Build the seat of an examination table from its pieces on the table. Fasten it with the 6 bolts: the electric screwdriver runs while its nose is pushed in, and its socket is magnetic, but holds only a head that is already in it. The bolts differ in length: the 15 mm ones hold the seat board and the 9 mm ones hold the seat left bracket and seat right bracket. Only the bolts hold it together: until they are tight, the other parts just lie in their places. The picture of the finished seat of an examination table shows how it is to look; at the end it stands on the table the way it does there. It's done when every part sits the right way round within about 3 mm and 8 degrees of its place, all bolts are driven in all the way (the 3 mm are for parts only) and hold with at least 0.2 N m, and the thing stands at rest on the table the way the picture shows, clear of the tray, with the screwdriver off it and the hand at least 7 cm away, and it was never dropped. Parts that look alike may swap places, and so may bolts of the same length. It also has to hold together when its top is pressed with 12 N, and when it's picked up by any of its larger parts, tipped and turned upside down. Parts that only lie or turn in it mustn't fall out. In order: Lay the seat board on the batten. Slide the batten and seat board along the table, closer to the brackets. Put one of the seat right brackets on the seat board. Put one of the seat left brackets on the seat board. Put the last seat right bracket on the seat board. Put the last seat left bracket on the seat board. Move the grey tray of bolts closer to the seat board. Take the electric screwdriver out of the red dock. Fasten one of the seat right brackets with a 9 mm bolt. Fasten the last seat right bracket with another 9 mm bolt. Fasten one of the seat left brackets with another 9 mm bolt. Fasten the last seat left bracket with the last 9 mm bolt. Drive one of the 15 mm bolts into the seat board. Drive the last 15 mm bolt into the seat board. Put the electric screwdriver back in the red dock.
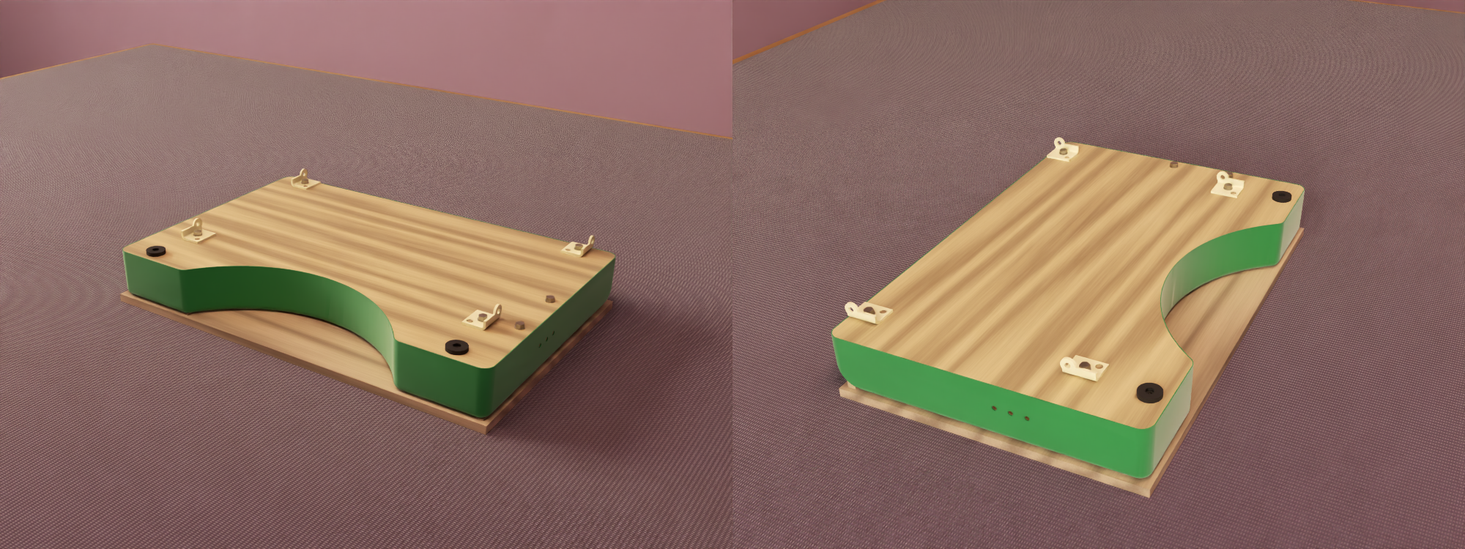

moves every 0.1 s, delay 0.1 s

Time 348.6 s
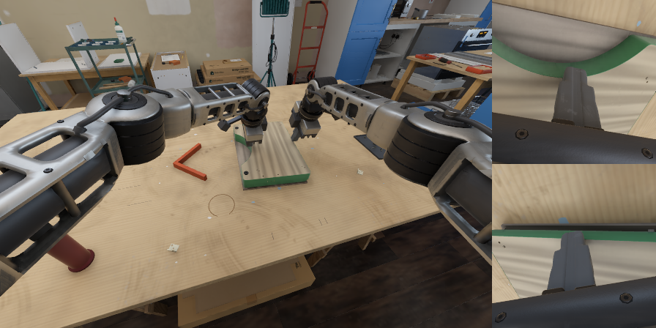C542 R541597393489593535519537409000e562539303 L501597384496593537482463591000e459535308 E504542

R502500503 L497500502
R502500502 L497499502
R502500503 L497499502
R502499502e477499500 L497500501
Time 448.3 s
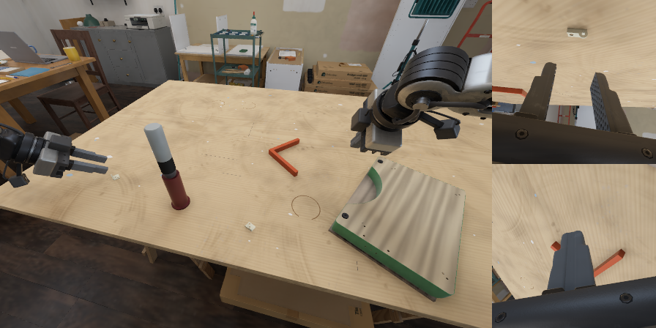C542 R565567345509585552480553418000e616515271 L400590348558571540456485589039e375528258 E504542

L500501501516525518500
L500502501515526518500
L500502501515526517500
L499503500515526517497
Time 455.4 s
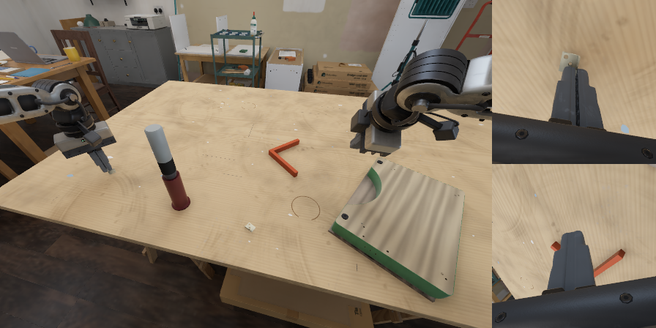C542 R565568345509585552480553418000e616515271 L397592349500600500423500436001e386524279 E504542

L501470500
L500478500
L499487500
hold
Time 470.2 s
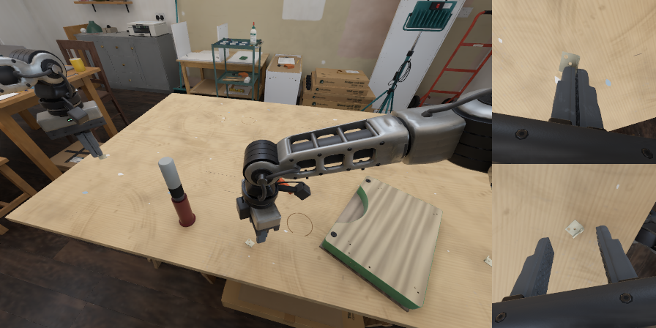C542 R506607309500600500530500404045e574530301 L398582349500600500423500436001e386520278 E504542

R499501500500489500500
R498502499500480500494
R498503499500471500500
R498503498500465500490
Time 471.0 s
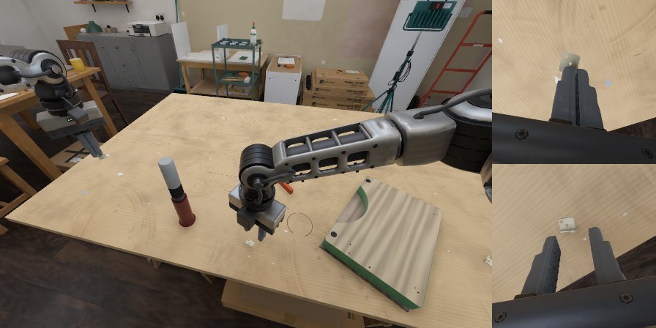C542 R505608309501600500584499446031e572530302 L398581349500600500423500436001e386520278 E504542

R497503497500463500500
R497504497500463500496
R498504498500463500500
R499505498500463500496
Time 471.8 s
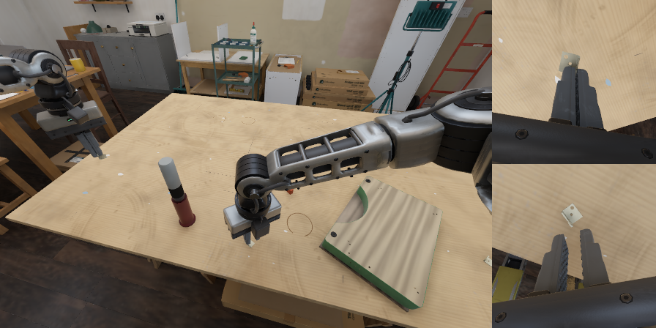C542 R503613307501600500586499551015e570531303 L398582349500600500423500436001e386520278 E504542

R499512499500479500500
R500511499500489500500
hold
hold
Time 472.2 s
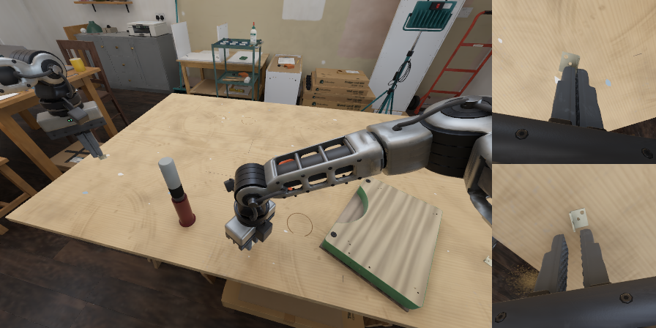C542 R503617306501600500565499576015e568534303 L398582349500600500423500436001e386520278 E504542

R500500500500500500500
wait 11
R500500500500500500503
R501504500
R501508500500500500497
R501510500
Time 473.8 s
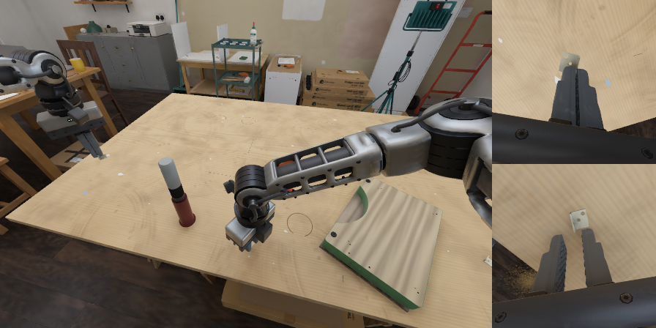C542 R503618306501600500565499576018e568534303 L398582349500600500423500436001e386520278 E504542

R501509500
R500507500
R500505501
R500503500
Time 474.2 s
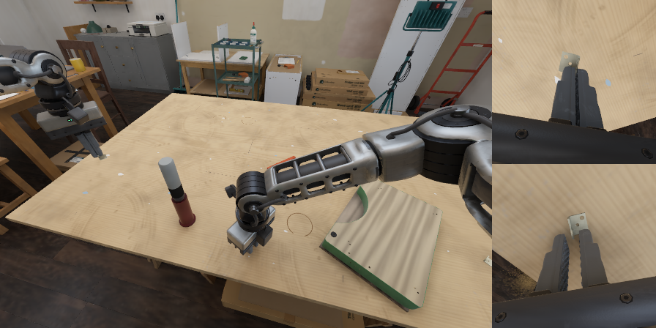C542 R503622306501600500565500576013e568537303 L398582349500600500423500436001e386520278 E504542

hold
hold
R500500500500500500487
hold
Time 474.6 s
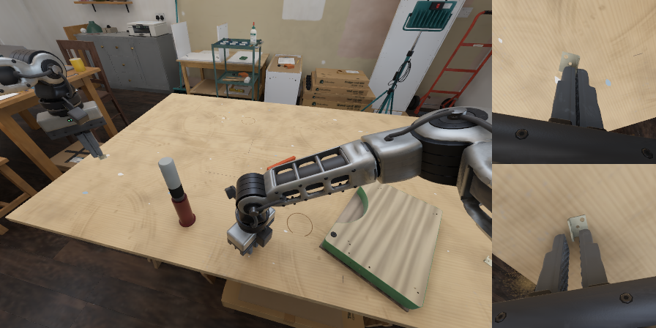C542 R503623306501600500565499576013e568537303 L398582349500600500423500436001e386520278 E504542

hold
hold
R500499500
R499495500
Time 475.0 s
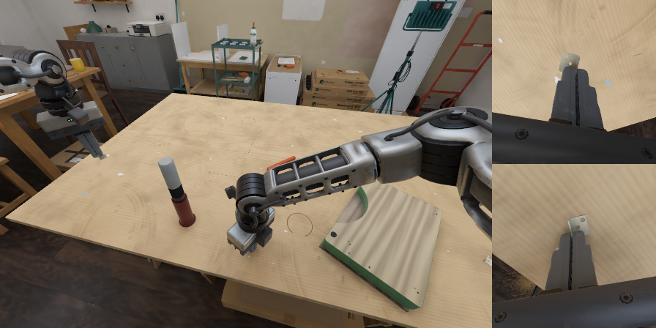C542 R503623306501600500565499576001e568537303 L398582349500600500423500436001e386520278 E504542

R499489500
R500480501
R501473501
R501469500e505479499
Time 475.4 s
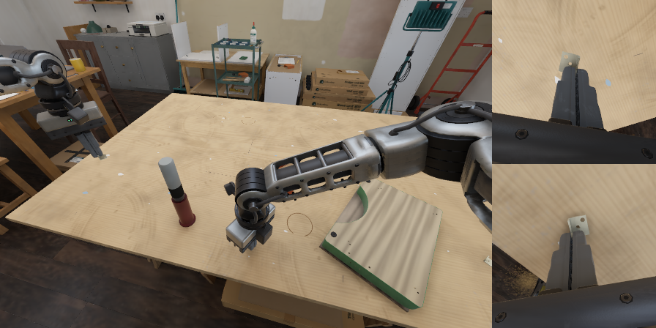C542 R503618306501600500565499576001e569534303 L398582349500600500423500436001e386520278 E504542

R500467499 Le500501500
R499473500e503483499
R500482499499500500500
R500489500
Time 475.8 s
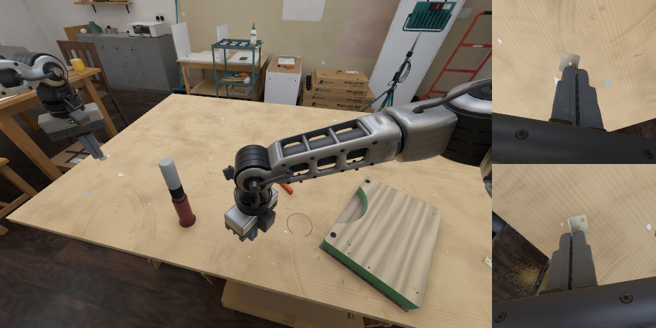C542 R503606306501600500565499576000e571527302 L398583349500600500423500436001e386521278 E504542

hold
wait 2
R500500500
hold
hold
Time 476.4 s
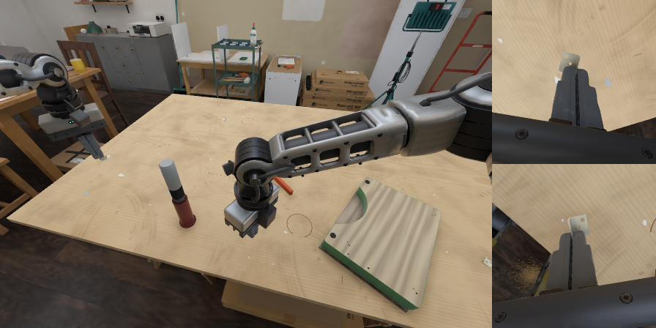C542 R503603306500600500565500576000e571526302 L398583349500600500423500436001e386521278 E504542

hold
hold
hold
hold
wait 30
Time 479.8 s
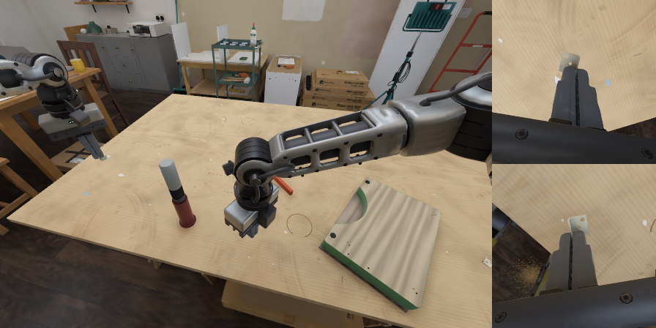C542 R503603306500600500565500576000e571526302 L398583349500600500423500436001e386521278 E504542

hold
hold
hold
hold
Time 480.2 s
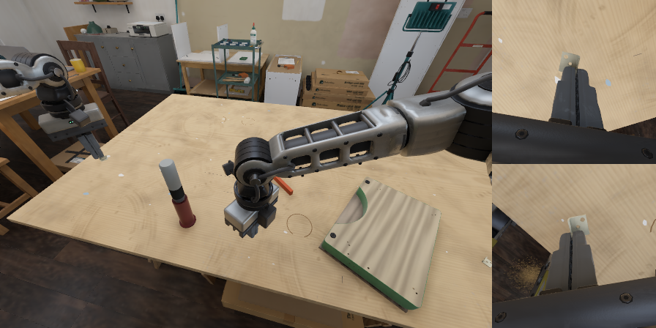C542 R503603306500600500565500576000e571526302 L398583349500600500423500436001e386521278 E504542

hold
hold
hold
hold
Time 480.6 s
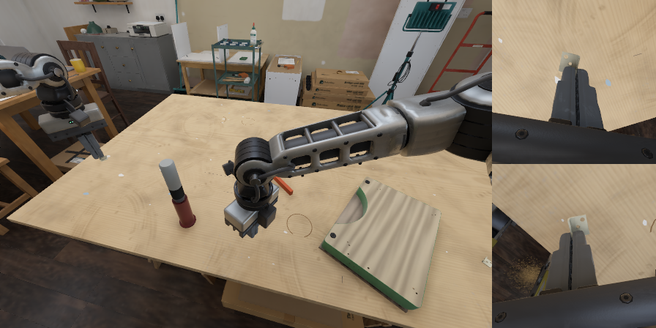C542 R503603306500600500565500576000e571526302 L398583349500600500423500436001e386521278 E504542

hold
hold
hold
hold
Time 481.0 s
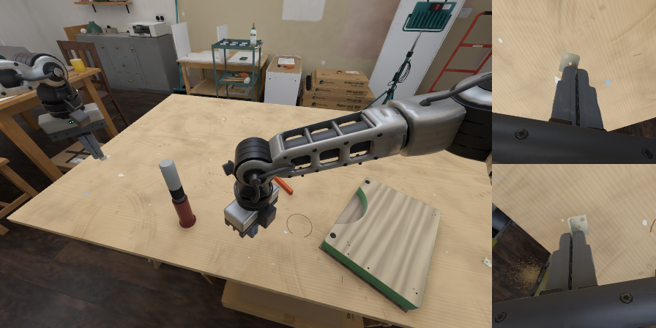C542 R503603306500600500565500576000e571526302 L398583349500600500423500436001e386521278 E504542

hold
hold
hold
hold
hold
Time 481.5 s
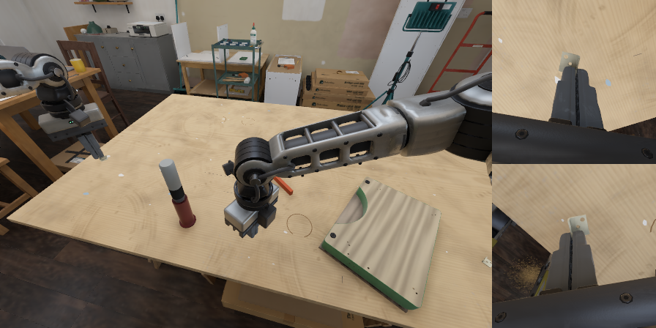C542 R503603306500600500565500576000e571526302 L398583349500600500423500436001e386521278 E504542

hold
hold
hold
hold
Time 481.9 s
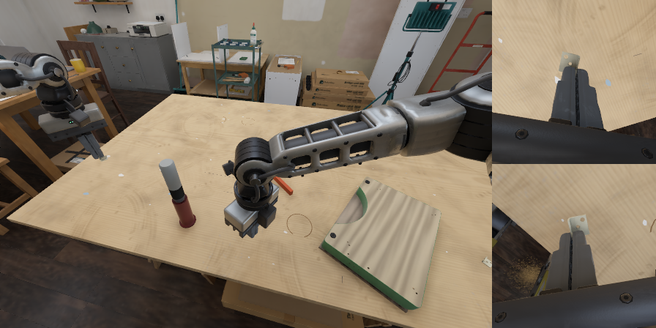C542 R503603306500600500565500576000e571526302 L398583349500600500423500436001e386521278 E504542

hold
hold
hold
hold
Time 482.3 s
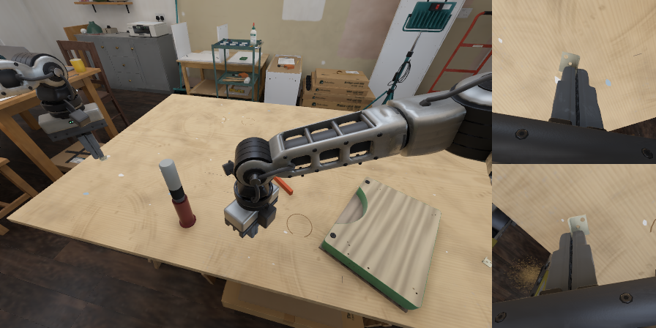C542 R503603306500600500565500576000e571526302 L398583349500600500423500436001e386521278 E504542

hold
hold
hold
hold
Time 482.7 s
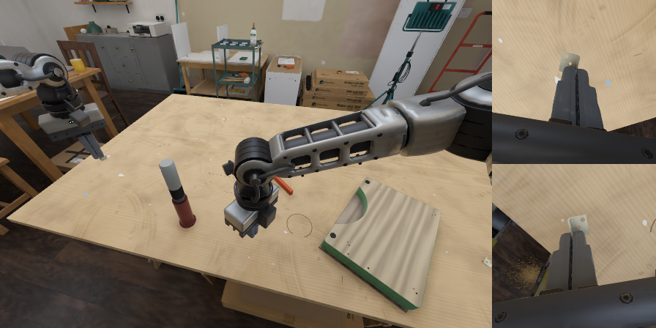C542 R503603306500600500565500576000e571526302 L398583349500600500423500436001e386521278 E504542

hold
hold
hold
hold
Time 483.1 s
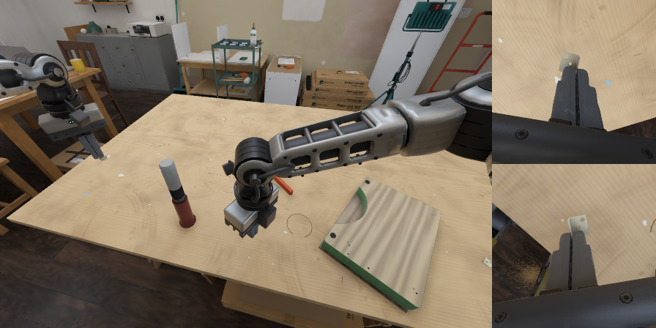C542 R503603306500600500565500576000e571526302 L398583349500600500423500436001e386521278 E504542

hold
hold
hold
hold
hold
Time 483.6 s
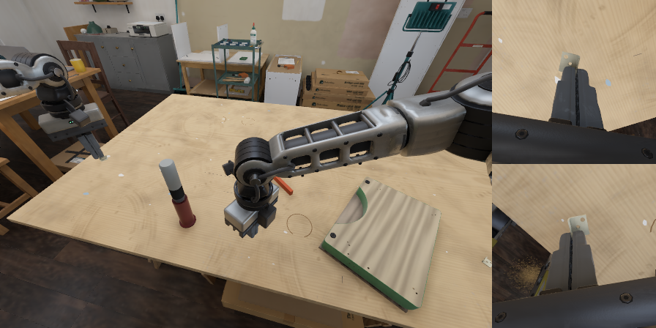C542 R503603306500600500565500576000e571526302 L398583349500600500423500436001e386521278 E504542

hold
hold
R501500500
R507499499
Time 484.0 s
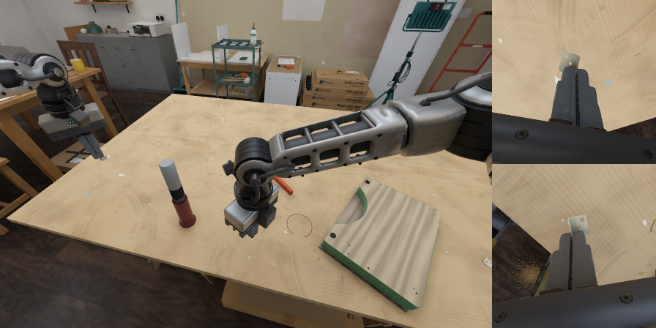C542 R503603306500600500565500576000e571526302 L398583349500600500423500436001e386521278 E504542

R516499498
R527499497500501500500
R537499496
R544498495
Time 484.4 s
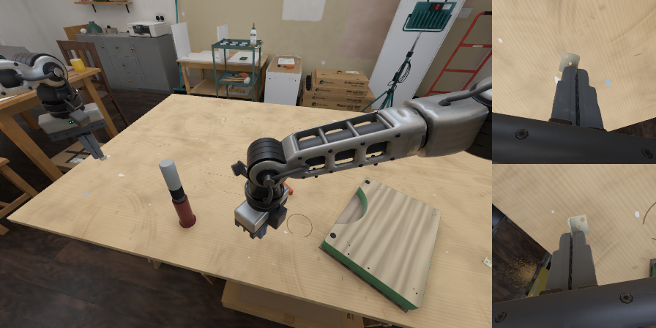C542 R512603305500600500565500576000e582525299 L398583349500600500423500436001e386521278 E504542

R548498493
R550498492500501500500
R550498493e543495469
R549498493
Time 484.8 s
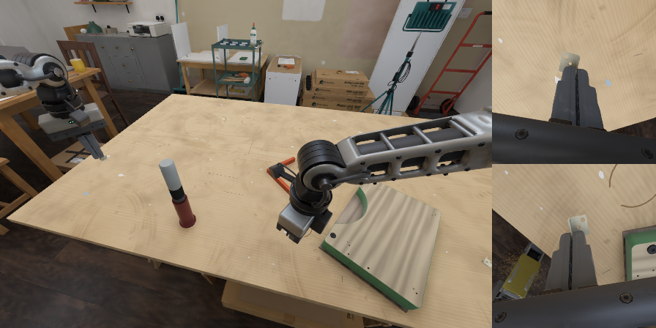C542 R533602302500600500566500575000e602523288 L398583349500600500423500436001e386521278 E504542

R549497493500501499500
R550498493
R549500494
R543504495499501500500
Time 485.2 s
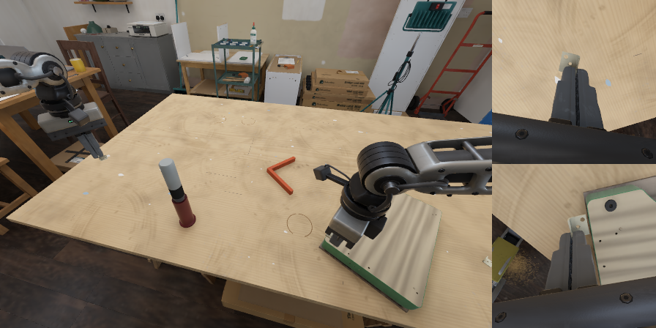C542 R551601300500600500567500574000e615523275 L398582349500600500423500436001e386520278 E504542

R535508497
R522513499
R509515500
R502511500500500499500
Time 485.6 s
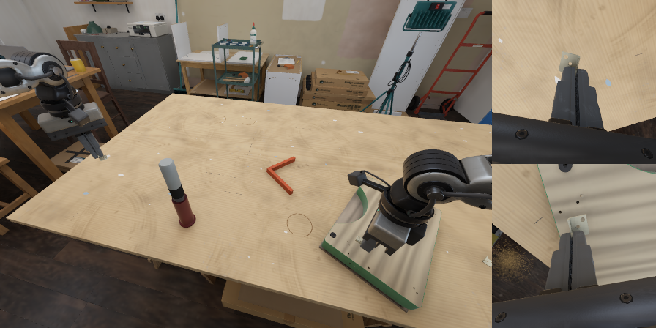C542 R566604299500600500567501574000e623526261 L398582349500600500423500436001e386520278 E504542

R500504500
hold
hold
hold
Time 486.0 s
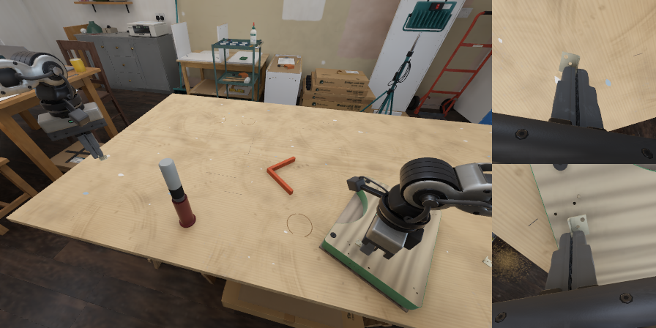C542 R567607299500600499567500574000e623527262 L398582349500600500423500436001e386520278 E504542

hold
hold
hold
hold
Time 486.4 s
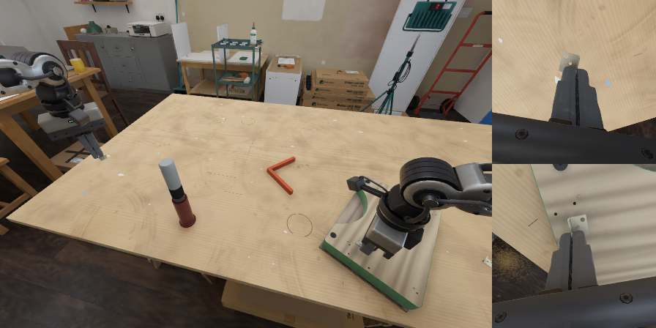C542 R567607299500600500567500574000e623527262 L398582349500600500423500436001e386520278 E504542

hold
hold
R499502501
R495507505498500501500e495498510
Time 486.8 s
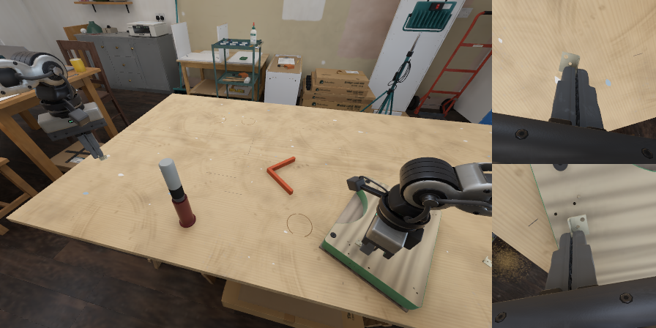C542 R567607299500600500567500574000e623527262 L398582349500600500423500436001e386520278 E504542

R493510507497499502500
R494509506497499502500
R496508503
R499507502
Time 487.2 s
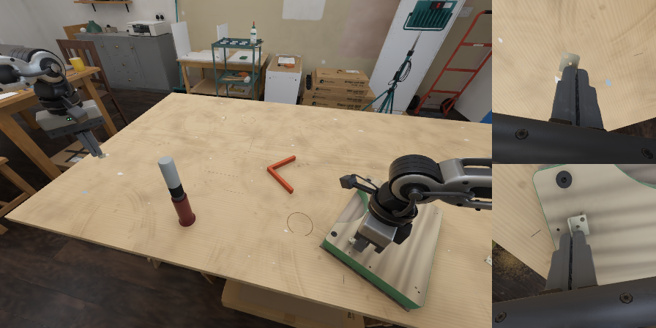C542 R564609301498600496567504574000e621526266 L398581349500600500423500436001e386520278 E504542

R500505501
R500503500
R500502500
R500502500
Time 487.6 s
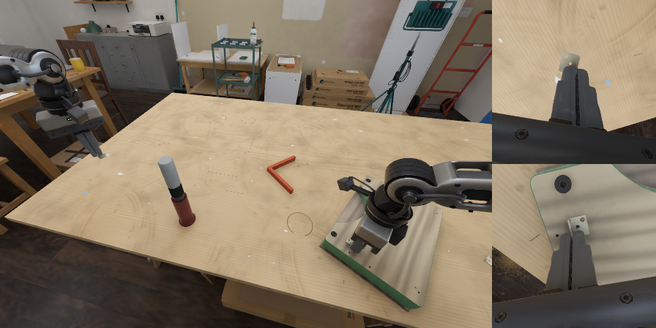C542 R564611302498600496567504574000e620527268 L398581349500600500423500436001e386520278 E504542

R500502500
R500502500
hold
hold
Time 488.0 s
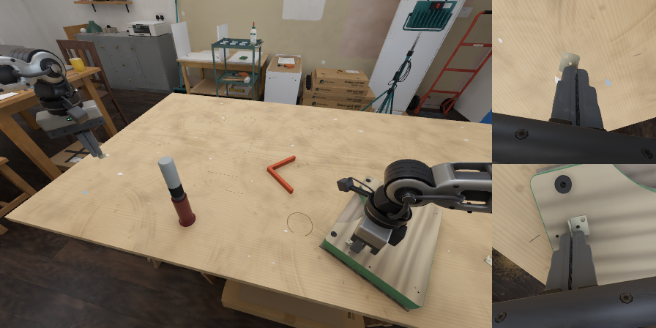C542 R564612302498600496567504574001e620527268 L398581349500600500423500436001e386520278 E504542

hold
hold
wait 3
R500501500500500500514
R500501500500500500509
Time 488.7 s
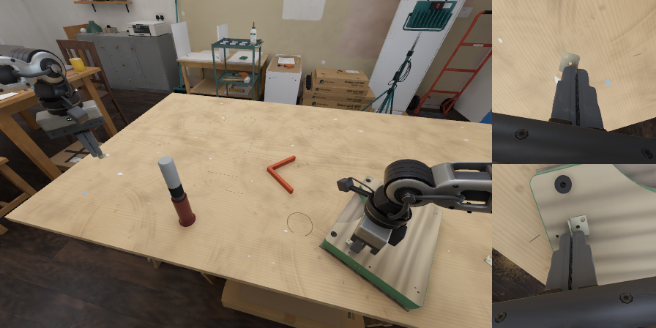C542 R564612302498600496567504574001e620527268 L398581349500600500423500436001e386520278 E504542

hold
hold
R500500500500500500503
R500495500
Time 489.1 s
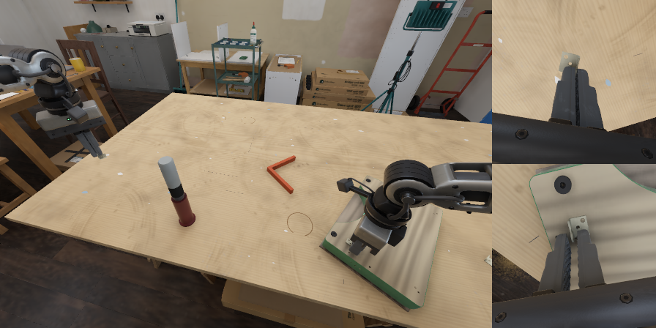C542 R564612302498600496567504574011e620527268 L398581349500600500423500436001e386520278 E504542

R500488500
R500485500
R500485500
R500489500
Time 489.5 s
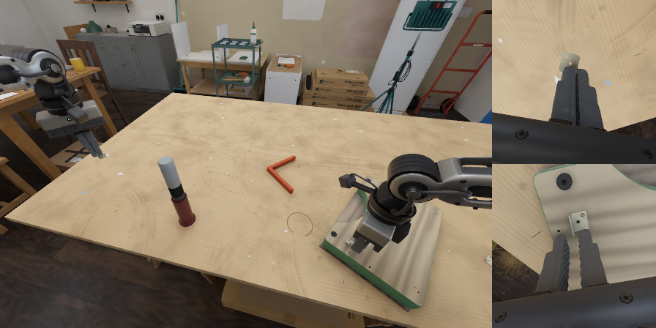C542 R564608302498600496567504574012e621526267 L398581349500600500423500436001e386520278 E504542

R500495500500500500505
hold
R500500500500500500497
hold
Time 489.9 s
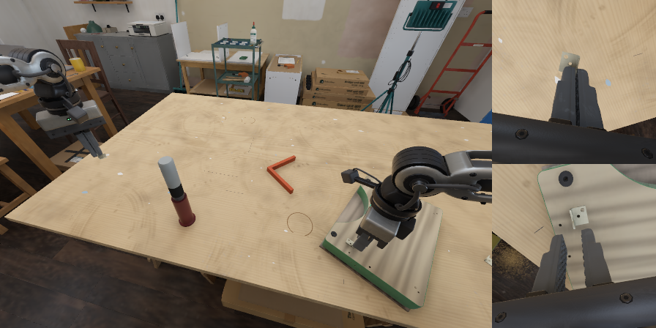C542 R564605302498600496567504574017e621525266 L398581349500600500423500436001e386520278 E504542

hold
hold
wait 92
L503499498500502500500
L508496494500505500500
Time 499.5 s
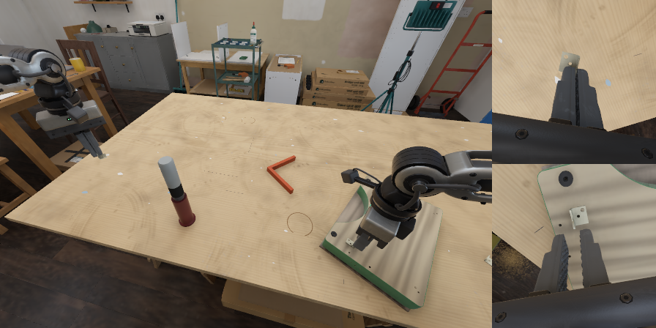C542 R564605302498600496567504574014e621525266 L398581349500600500423500436001e386520278 E504542

L515492488500508500500
L523488481500512500500
L530486476500515500500
L534484474500517500500
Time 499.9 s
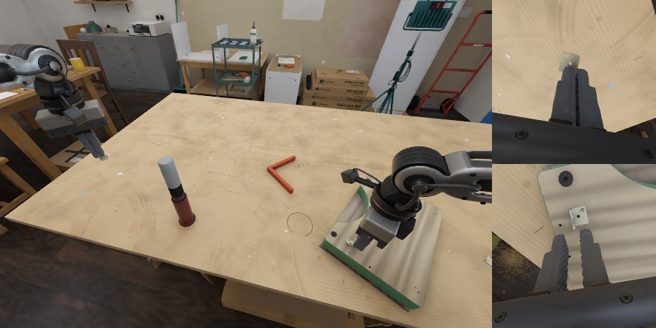C542 R564605302498600496567504574014e621525266 L406577343500600500415500448001e383519273 E504542

L536483472500519500500e496492492
L535482471499519500500
L534481470499519500500
L534482471499519500500
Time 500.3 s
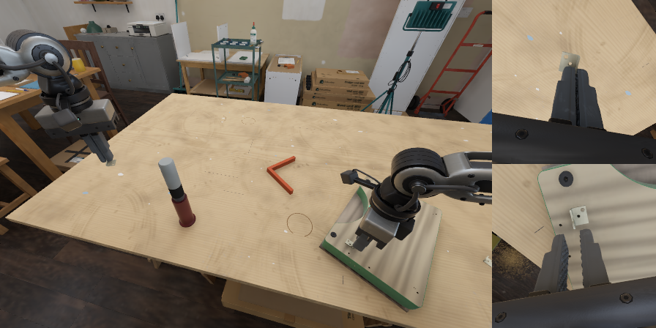C542 R564606302498600496567504574014e621526266 L419572333499600501405500470001e382517271 E504542

L534483472500519499500
L535484472500519499500
L535484471499519500500
L536483470499519500500e508485507
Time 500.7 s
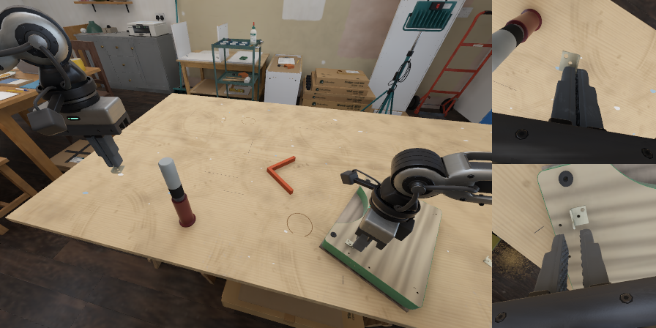C542 R564606302498600496567504574014e621526266 L436563319500600501400500502001e383514271 E504542

L534484471499518500500
L531485474500516500500
L526488479500514499500
L518492485499510499500
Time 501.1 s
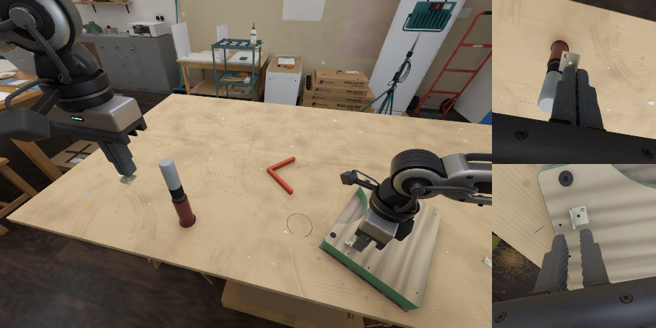C542 R564606302498600496567504574014e621526266 L449558308499600501403499525001e386509274 E504542

L510495491499506500500
L505498496
hold
hold
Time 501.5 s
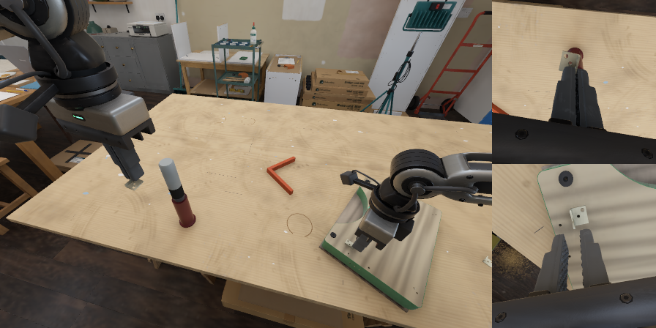C542 R564606302498600496567504574014e621526266 L454555304499600500406499535001e388507276 E504542

hold
hold
B500500498
R501500498 L501500501 B500500494
R504500497500501500500 L504500502500501500500 B500500488
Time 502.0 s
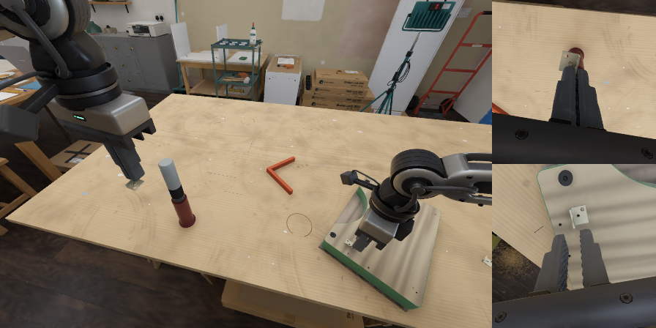C542 R564606301498600496567504574014e621526266 L455555304500600500406499535001e388507276 E504542

R506500495500502500500 L506500503500502500500 B500500482
R507500494500503500500 L508500504500503500500 B500500475
R508500493500503500500 L508500504500503500500 B500500469
R508500493499503500500 L509500504500503500500 B500500464
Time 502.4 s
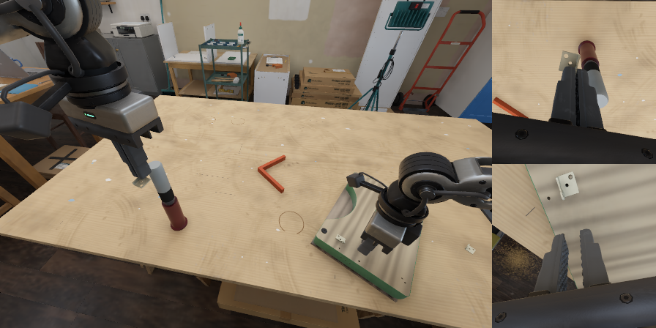C542 R567606299498600496569504572014e622526264 L457555305500600500407500538001e390506277 E504542

R507500494499503500500 L508499504500503500500e507495504 B500500459
R506500494500502500500 L508499503 B500500453
R507500494500502500500 L508500503500502500500 B500500448
R507500494500503500500 L508500503500503500500 B500500443
